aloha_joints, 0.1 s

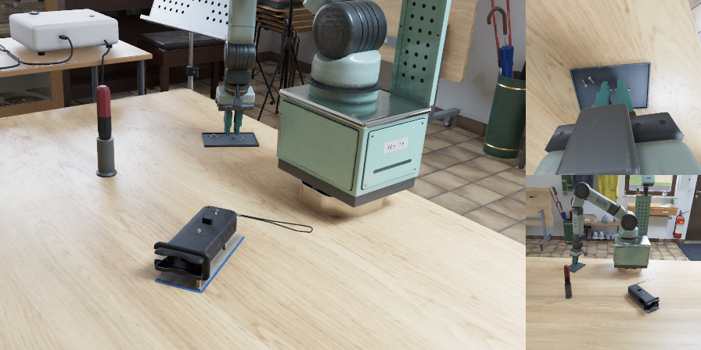R joints 89 53 1 127 30 -13 -5, -6 -428 791, -9 -21 -97, -92 40 0, 15. Camera 1019 914 1405, -59 -70 -40, -78 63 6
[1.551, 0.920, 0.022, 2.216, 0.531, -0.231, -0.089, 0.16]

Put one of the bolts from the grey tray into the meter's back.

[1.646, 0.927, 0.098, 2.290, 0.341, -0.416, -0.151, 0.12]
